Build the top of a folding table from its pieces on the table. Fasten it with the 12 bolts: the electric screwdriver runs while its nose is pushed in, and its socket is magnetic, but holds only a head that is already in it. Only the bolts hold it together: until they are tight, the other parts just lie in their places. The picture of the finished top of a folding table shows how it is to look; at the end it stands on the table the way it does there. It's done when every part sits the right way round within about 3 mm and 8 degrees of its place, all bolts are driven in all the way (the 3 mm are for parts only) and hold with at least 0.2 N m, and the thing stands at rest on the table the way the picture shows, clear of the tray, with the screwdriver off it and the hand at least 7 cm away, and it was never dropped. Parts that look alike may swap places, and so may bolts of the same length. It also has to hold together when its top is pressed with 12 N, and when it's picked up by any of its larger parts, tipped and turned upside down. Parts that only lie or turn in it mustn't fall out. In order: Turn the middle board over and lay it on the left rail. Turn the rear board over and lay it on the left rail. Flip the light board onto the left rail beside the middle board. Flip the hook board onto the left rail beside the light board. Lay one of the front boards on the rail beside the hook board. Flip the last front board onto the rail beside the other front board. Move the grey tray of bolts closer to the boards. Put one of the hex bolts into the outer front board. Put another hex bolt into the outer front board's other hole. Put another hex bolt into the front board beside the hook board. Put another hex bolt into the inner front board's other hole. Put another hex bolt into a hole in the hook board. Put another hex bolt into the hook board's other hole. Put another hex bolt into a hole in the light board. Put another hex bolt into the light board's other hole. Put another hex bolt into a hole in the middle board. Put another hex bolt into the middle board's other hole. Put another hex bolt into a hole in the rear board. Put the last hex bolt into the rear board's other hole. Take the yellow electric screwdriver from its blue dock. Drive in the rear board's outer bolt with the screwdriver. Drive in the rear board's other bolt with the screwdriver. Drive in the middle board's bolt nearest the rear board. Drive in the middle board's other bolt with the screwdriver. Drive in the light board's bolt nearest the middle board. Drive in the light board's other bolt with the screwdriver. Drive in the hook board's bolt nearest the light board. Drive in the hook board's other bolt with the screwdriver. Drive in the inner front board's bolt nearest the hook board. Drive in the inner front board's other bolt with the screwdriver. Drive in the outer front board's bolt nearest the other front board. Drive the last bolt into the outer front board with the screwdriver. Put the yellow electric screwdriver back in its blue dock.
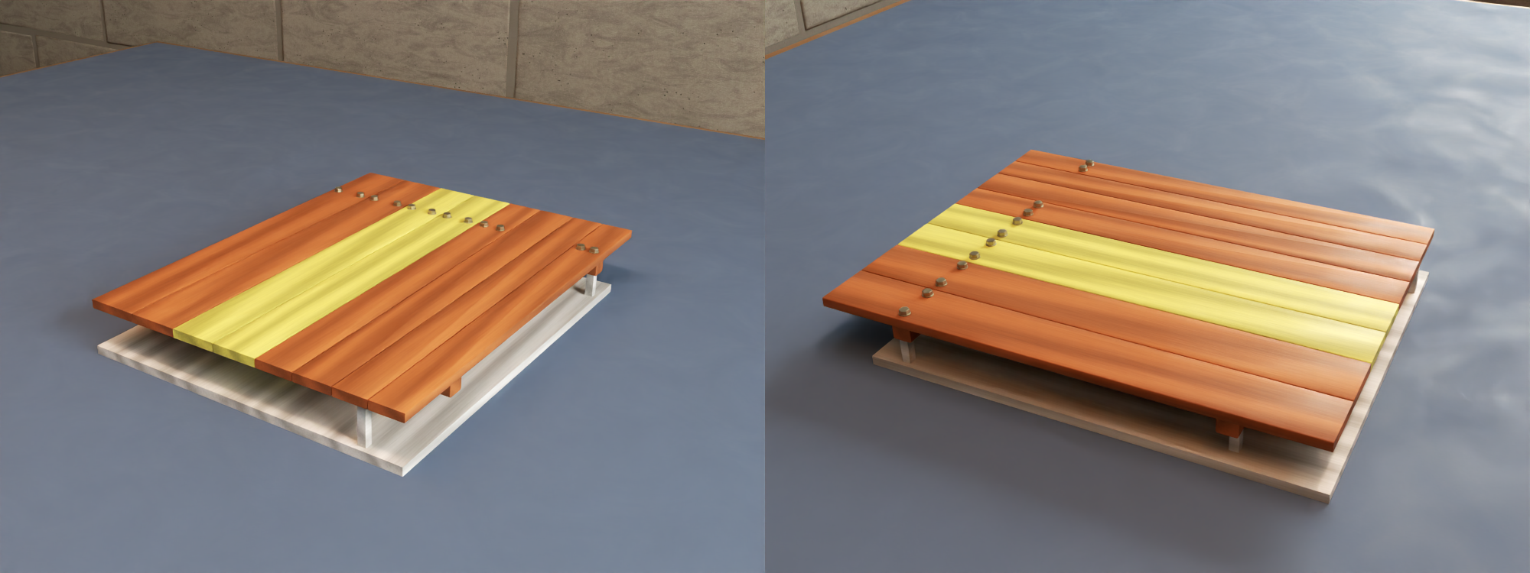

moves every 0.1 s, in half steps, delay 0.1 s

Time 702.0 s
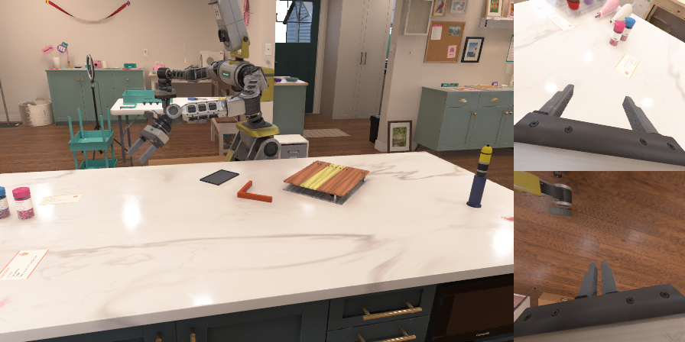C521 R375612771500600500426500433010e404567837 L392612565442564451435500576090e494568610

R493500474500494500500 L542500478500494500500 B498500497
R493500477500494500500 L536500481500494500500 B493500501
R495500483500494500500 L526500487 B486500501
R500498492 L516498494500498500500 B478500500
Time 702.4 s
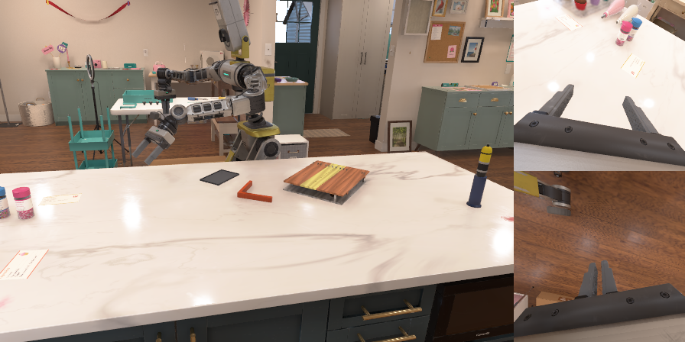C521 R375612768500600500428500431010e403569834 L399613562443564449433500574090e500566610

L507496499500498500500 B471500499
L500498500 B464500500
R501500501 B458500500
B453500500
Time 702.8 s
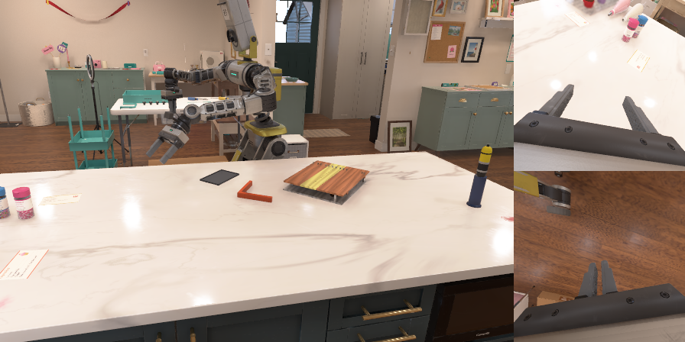C521 R386612771500600500429500430010e413569838 L412612566444564448432500573090e512566614

B447500500
L501500501 B442500500
B438500500
B435500500
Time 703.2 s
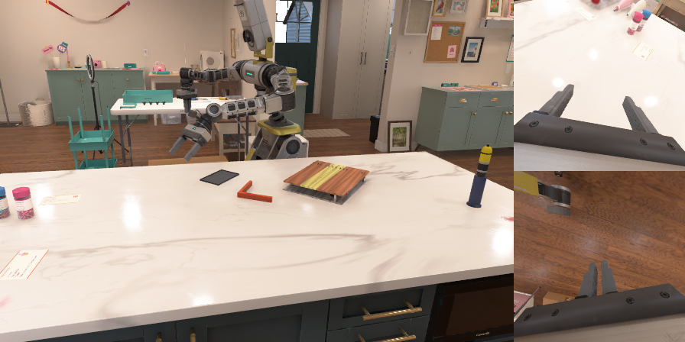C521 R407612780500600500429500430010e434569846 L433612574444564448432500573090e532566623

B432500500
B429500499
B428500499
B428500500
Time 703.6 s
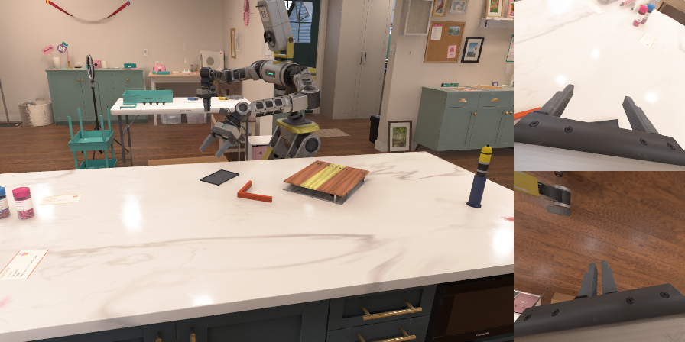C521 R438612793500600500429500430010e468569861 L463612587444564448432500573090e566566637

B428500500
B429500500
B430500500
B433500500
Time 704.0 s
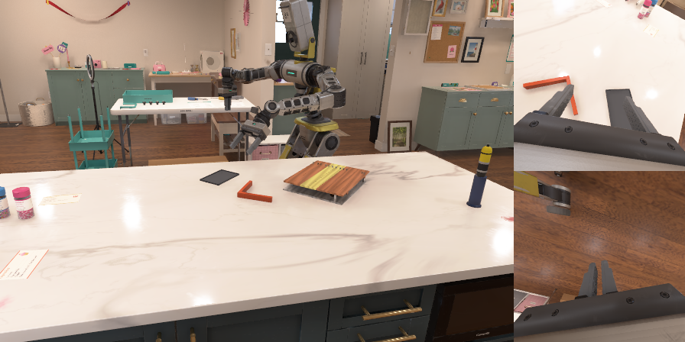C521 R466612805500600500429500430010e497569873 L492612600444564448432500573090e595566649

B436500500
B440500500
B445500500
B450500500
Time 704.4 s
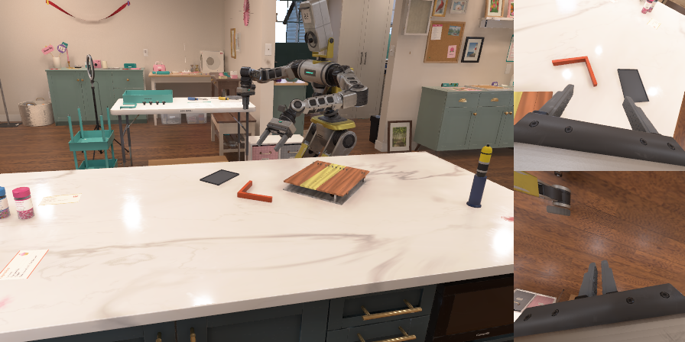C521 R492612816500600500429500430010e521569883 L517612610444564448432500573090e619566659

B456500500
B462500500
B468500500
B475500500
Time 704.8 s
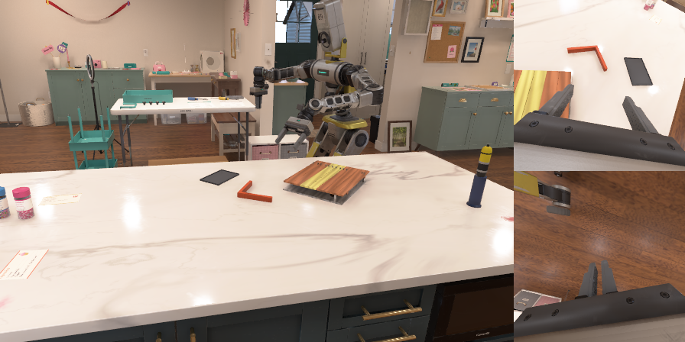C521 R507612822500600500429500430010e534569888 L533612616444564448432500573090e632566665

B482500500
B489500500
hold
R499500496 L504500496 B503500506
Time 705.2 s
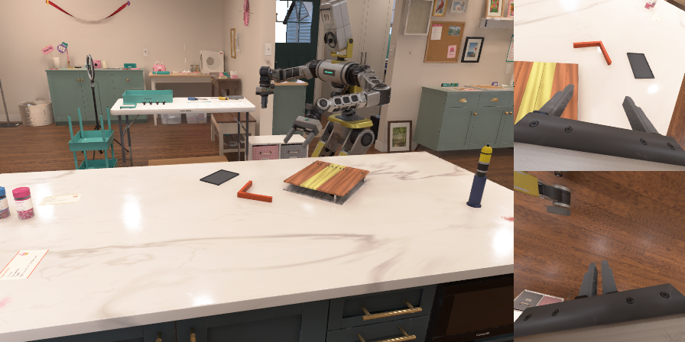C521 R515612825500600500429500430010e541569892 L541612620444564448432500573090e640566668

R496500487500498500500 L516502491500498500500 B509501515
R494500476500494500500 L535502482500494500500 B513501525
R495500470501492499500 L545502478500492500500 B517501533
R493500468500492500500 L551500479500492500500 B522500542
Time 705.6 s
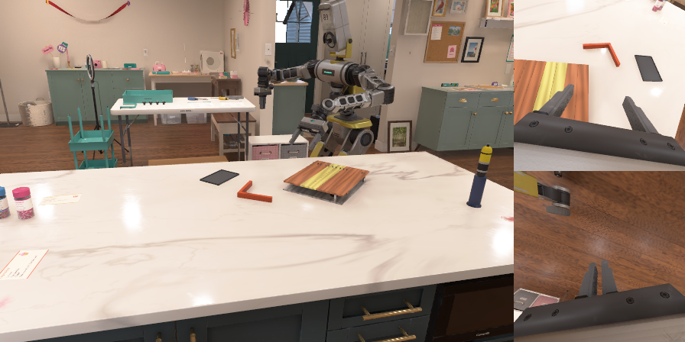C521 R511612817500600500433500426010e533570884 L549612613447564445428500569090e645565667

R493502468500492500500 L550502484500492500500 B526501550
R497502470500492500500 L547502487500492500500 B530501557
R500500470500494500500 L546502488500494500500 B533502563
R500498473500494500500 L544500492501494499500 B536502569
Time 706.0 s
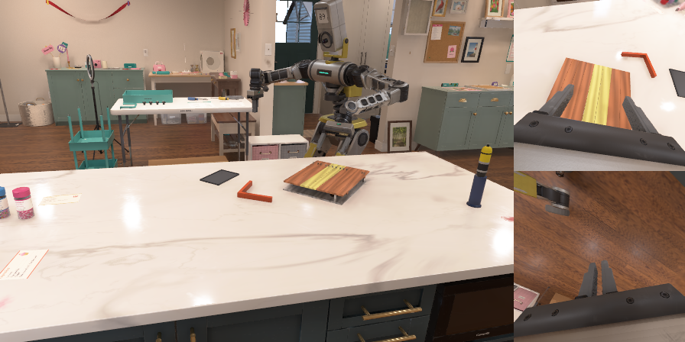C521 R499612788500600500450500413010e509572858 L578612596459564435415500553090e661562668

R501500477500494500500 L541502495501494499500 B538503574
R504500480500494500500 L534502499500494500500 B540503578
R504500483 L527502500 B541503580
R502500487500498500500 L520500501500498500500 B542503581
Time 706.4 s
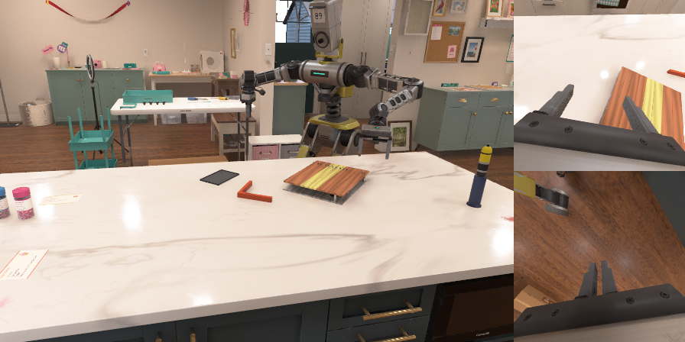C521 R491612741500600500478500403010e479573805 L622612581480564426403500525090e683559674

R502500493500498500500 L513500502 B543503582
L507500502500498500500 B543503581
B541503579
R500500503 L496500498500500500500 B539503576
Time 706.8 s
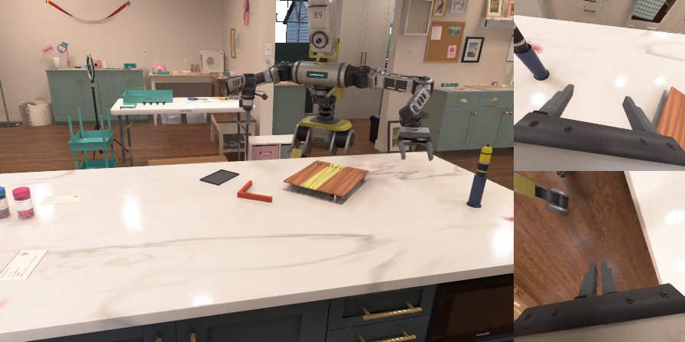C521 R492612704501600500500500400010e468573770 L657612578497564423400500503090e693558681

R498498507499502501500 L489500494500502500500 B537503572
R494500511 L482500489500504500500 B535503567
R489500512500504500500 L477500486500504500500 B532502561
R488500514500506500500 L473498484500504500500 B528501555
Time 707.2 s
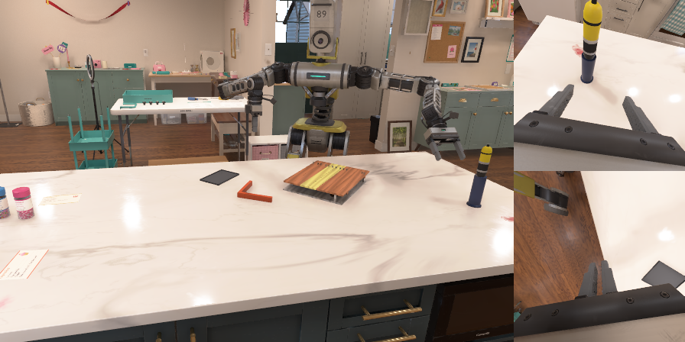C521 R501612669500600500521500402010e463573729 L688612580513564425402500483090e702559688

R485500516500506500500 L467498481500506500500 B524501547
R482498519500506500500 L463500477500506500500 B520501539
R480498520500508500500 L462500472500506500500 B516500530
R476500521500508500500 L459500469500508500500 B511500521
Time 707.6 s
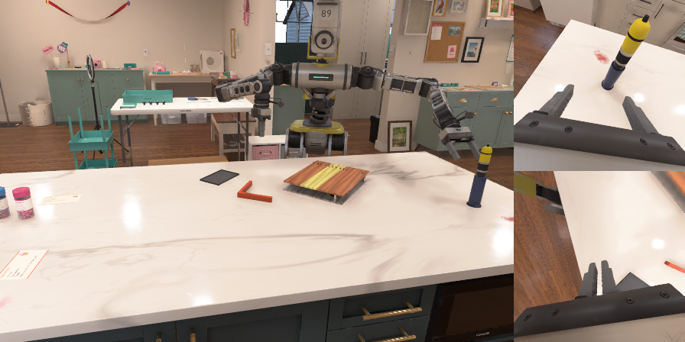C521 R508612650500600500531500405010e463572705 L703612581521564427404500472090e706562691

R475500523499508499500 L454498466500508500500 B506500511
R475500523499508499500 L455498465500508500500
R478500520500508500500 L459498469500508500500
R484500515 L471498480
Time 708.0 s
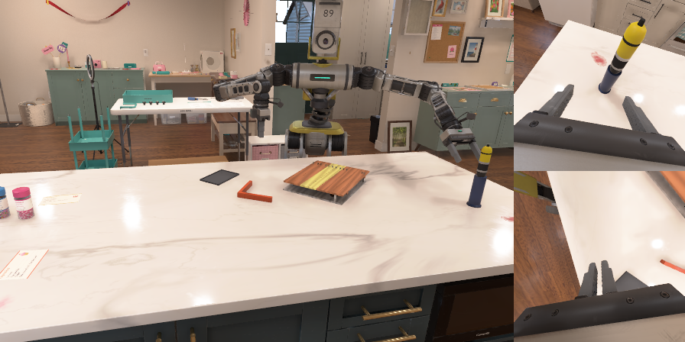C521 R506612648500600500529500404010e460570703 L700612575520565426403500474090e704565686

R491500508 L485500489500502500500
hold
hold
R500500500500502500500 L499500499
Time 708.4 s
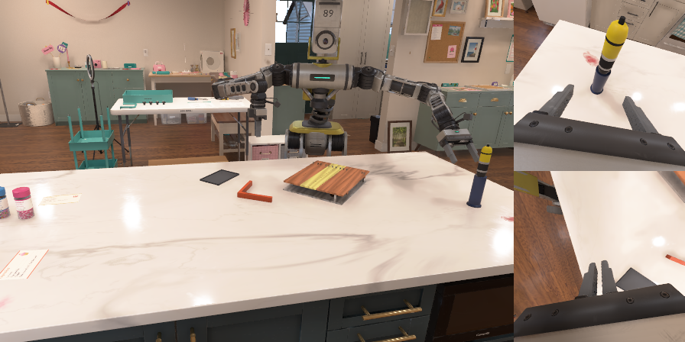C521 R503612651500600500527500404010e459569706 L695612573518565426403500476090e702566683

hold
L500500500
hold
L500500500
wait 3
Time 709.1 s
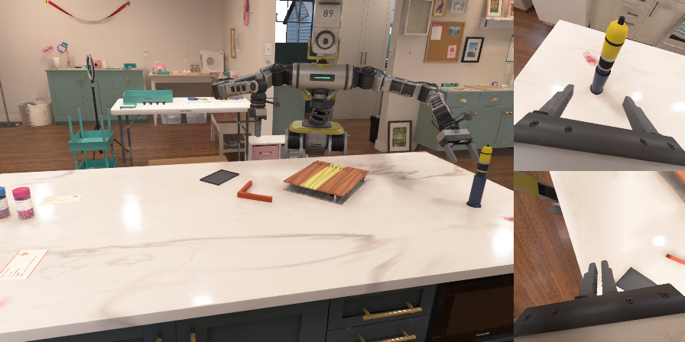C521 R503612651500600500526500403010e459569706 L695612572518565426403500476090e702566683

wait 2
L499500499500500500473
L502502493
L504504483
L506508471500502500500
L508510458
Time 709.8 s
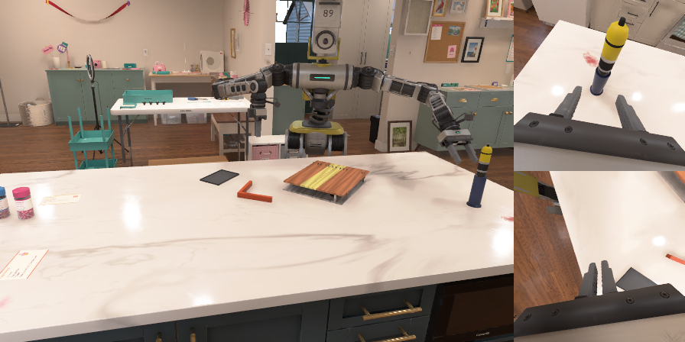C521 R503612651500600500526500403010e459569706 L696613570518565426403500476063e700568680

L511508450499502499500
L510506448499502499500
L510504454
L509502457
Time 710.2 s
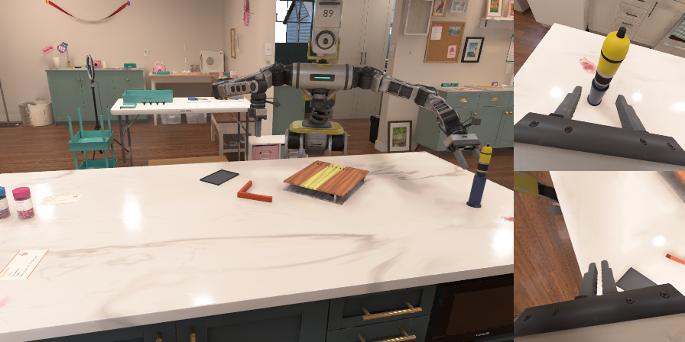C521 R503612651500600500526500404010e459569706 L698615560517564425402500478063e694570673

L508502464
L506502471
L505498479
L504498486
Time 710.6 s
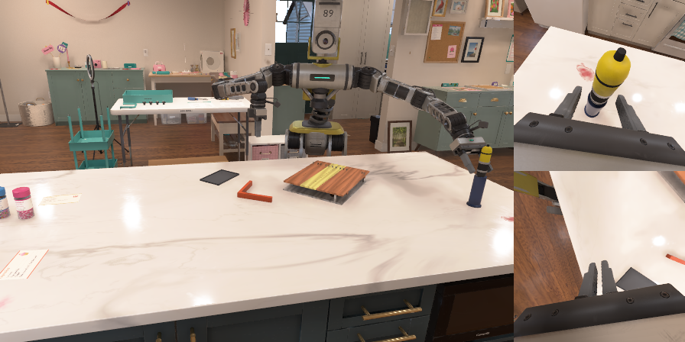C521 R503612651500600500526500404010e459569706 L699615552517564425402500478063e687570665

hold
hold
L500500500499502501475
hold
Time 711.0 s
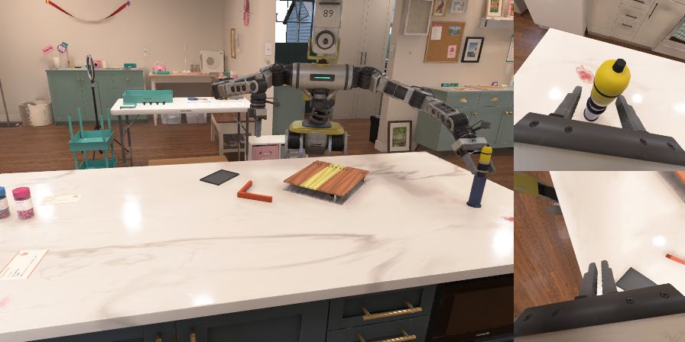C521 R503612651500600500526500404010e459569706 L700615551517564425402500478063e685570663

L500500500500500500500
L500500500
hold
L500500500500500500494
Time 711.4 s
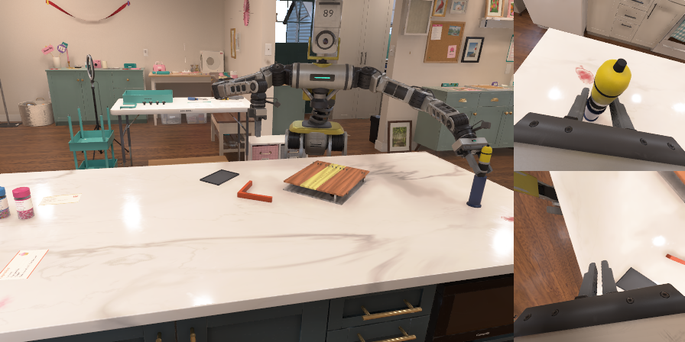C521 R503612651500600500526500404010e459569706 L700615551516564425402500479038e685570663

hold
L500500500500500500490
L500500500500500500490
L500500500500500500490
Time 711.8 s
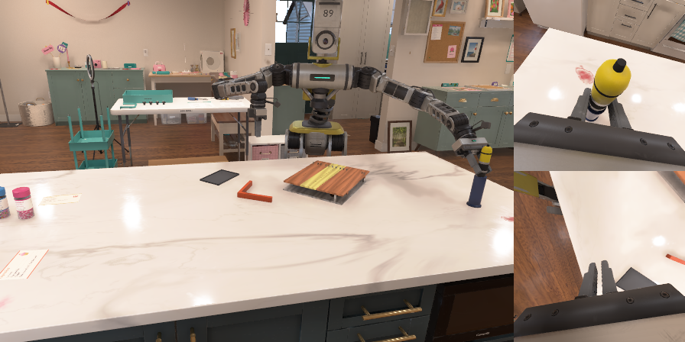C521 R503612651500600500526500404010e459569706 L700615551516564425402500479032e685570663

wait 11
L500496500
L500490500
L500478500
L500466500
L500458500
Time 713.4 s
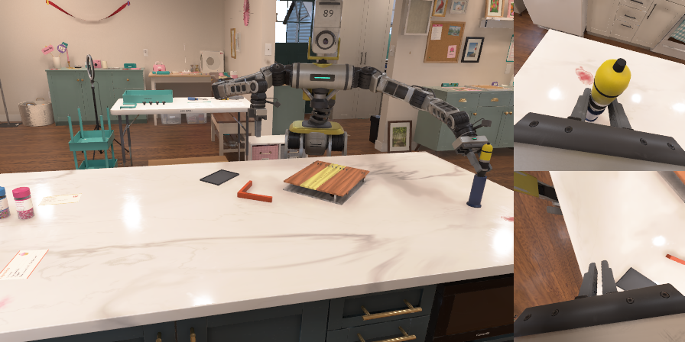C521 R503612651500600500526500403010e459569706 L700611551516564425402500478032e686569663

L500450500
L499440501
L499436501
L500430500
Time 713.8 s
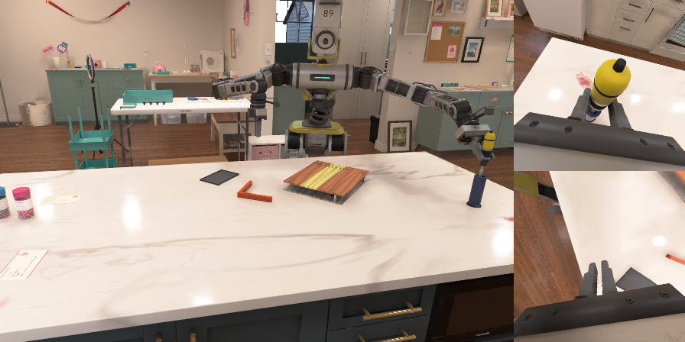C521 R503612651500600500526500403010e459569706 L699601551516564425402500479032e687566664

L500428497
L499430499
L499438501
L499454501
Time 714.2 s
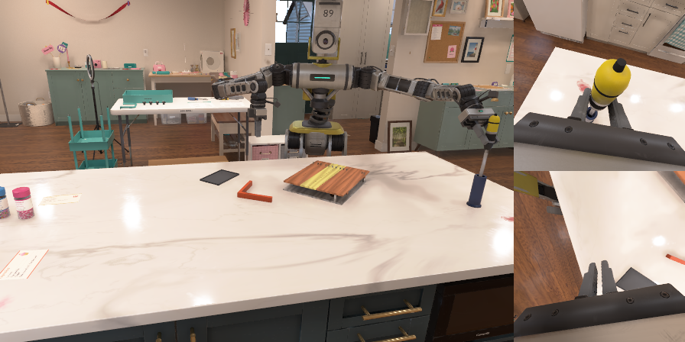C521 R503612651500600500526500403010e459569706 L699585550516564425402500479032e688559663

L501470501
L500484500
hold
hold
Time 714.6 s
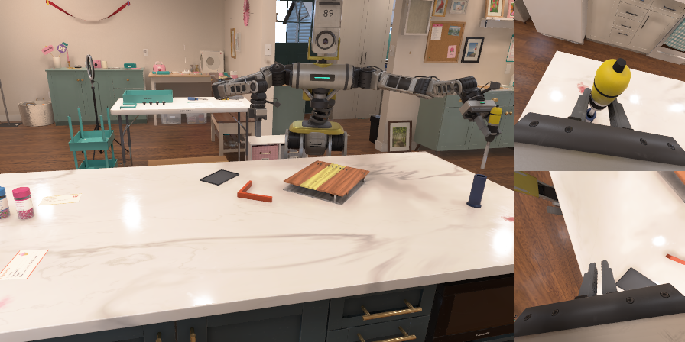C521 R503612651500600500526500404010e459569706 L700581551516564425402500478032e688557663

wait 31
R504502496499502499491 L497498503500498503500
R512504489497504494500 L493500504500494508500
R527508476496508487500 L485502508503490519500
R545512463494512478500 L475504511505484530500
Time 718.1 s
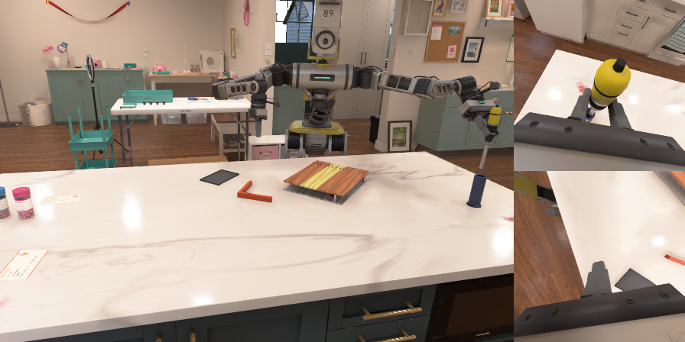C521 R504612649502600499525499403000e459570706 L699581551516565425403497477032e688557663

R561516451495518470500 L465506515508476541500
R573520440494522463500 L456508520509470549500
R579522432494524460500 L453508523511466552500
R580522431494524460500 L455508524514464552500
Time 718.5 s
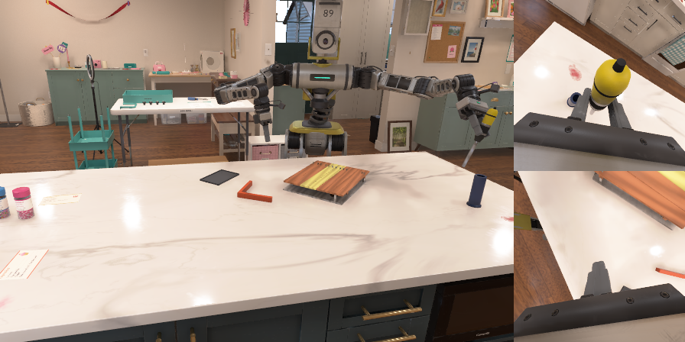C521 R517616639522597494511491401000e463575700 L692583554508572431413471460032e687557663

R580520431495522459500 L453508523514462552500
R582520432497522457500 L456508523516460548500
R582520432499522457500 L456508523517460546500
R580518431501520456500 L455506524520460546500
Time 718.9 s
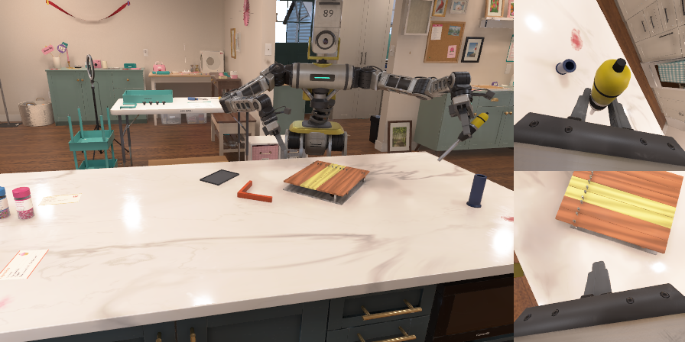C521 R534621624549586485491488401000e471584694 L682585559497580441444450435032e687558662

R577518433502518458500 L455508524522460545500
R573520437502516460500 L456506523523458544500
R568522444502514466500 L455508524526456541500
R563524457501510475500 L456508526526456538500
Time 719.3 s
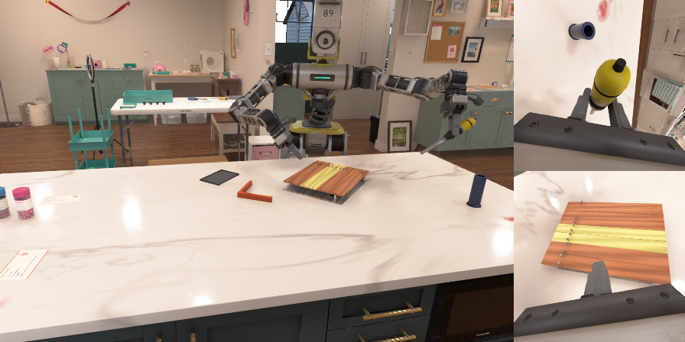C521 R552625608572566478474497404000e486595686 L671587565484587453490451413032e684559660

R553526469501506486500 L456506526528456537500
R542528481 L456504526531456534500
R532530488499502499500 L456504526532454533500
R522528491 L455504524534454532500
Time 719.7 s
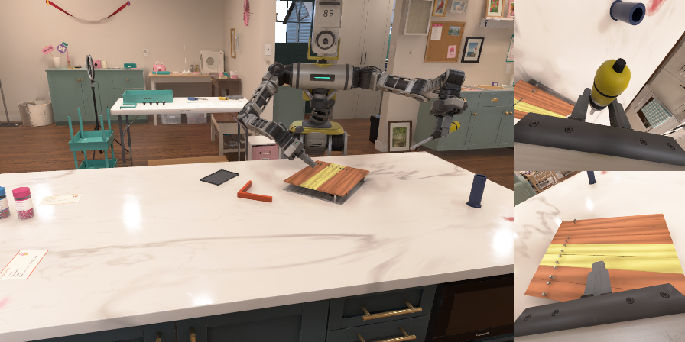C521 R562630602577559476470500405000e493598683 L663589570475590464526471408032e683559659

R513524496 L456504526535454530500
R507516499 L458504525535454527500
R500510500 L458506525538454525500
L456506526540454523500
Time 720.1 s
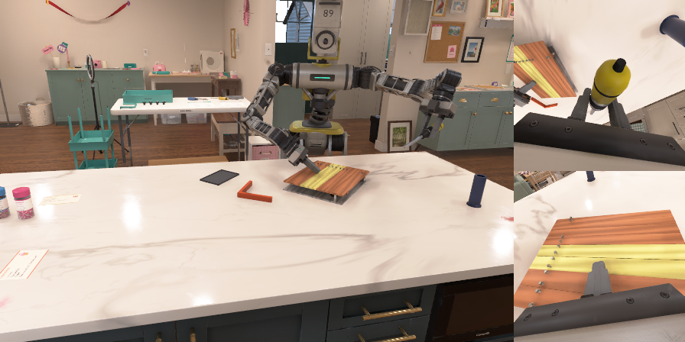C521 R566636601577559475470500405000e497600682 L652590576464591479563507423032e679560656

R499506501 L455506527540454521500
L456506526541454519500
L456504523544456517500
L456506523546456515500
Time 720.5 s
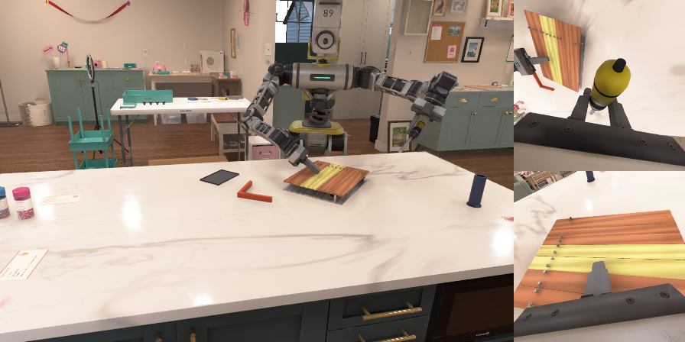C521 R566636601577558475470500405000e497600682 L644592581456589491580534451032e677561655

L456506523546456512500
L458506525546456510500
L456504526548458508500
L456502526549460507500
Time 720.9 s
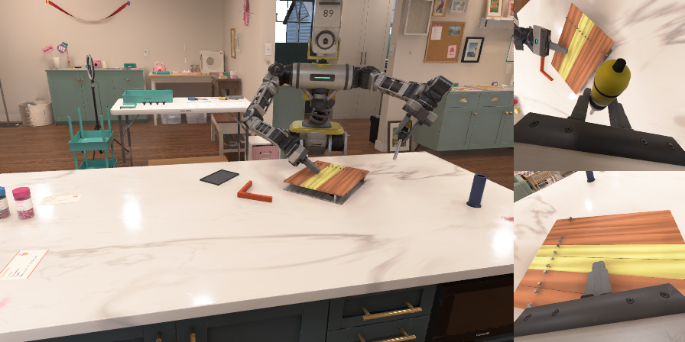C521 R566636601577558475470500405000e497600682 L635593586448585506585552494032e672563653

L458502525551460503500
L458502525551460500500
L459504523552462499500
L459504523552462499500
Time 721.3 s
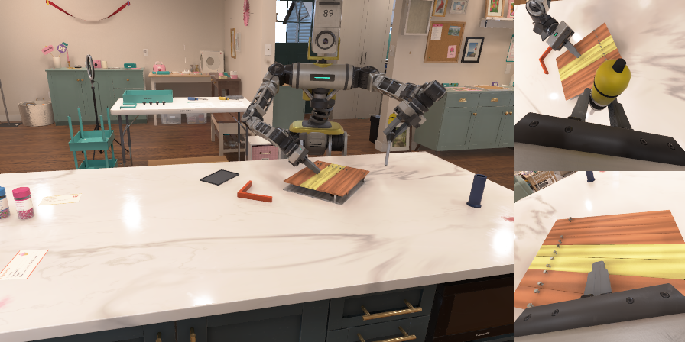C521 R566636601577558475470500405000e497600682 L625594592442579520579548538032e668564651

L459502523553464496500
L460500525553466493500
L463506522550470493500
L469514520541476492500
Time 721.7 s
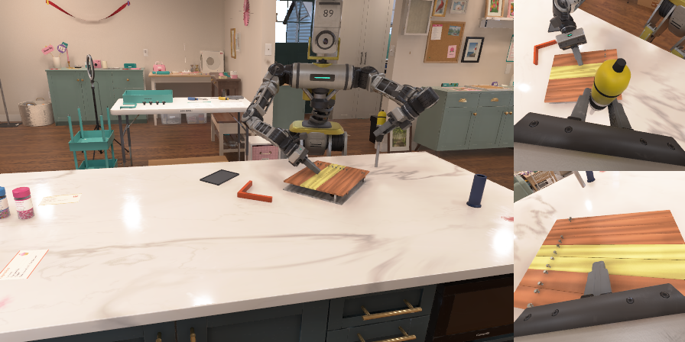C521 R566636601577558475470500405000e497600682 L615595598437569535563519576032e662567649

L478522514530482495500
L485528508519490497500
L494526503510496499500
L497520500
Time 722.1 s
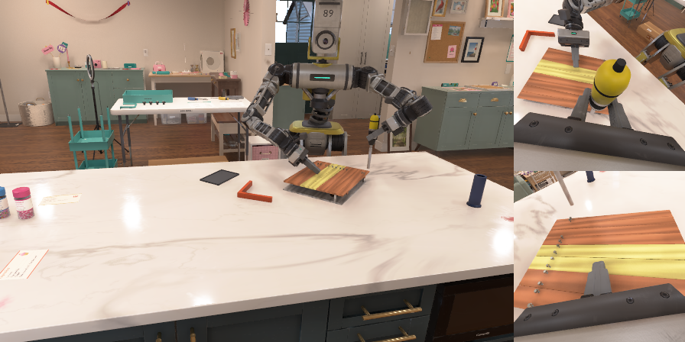C521 R566636601577558475470500405000e497600682 L611600600435564541554501584032e659570649

L500512500
hold
hold
hold
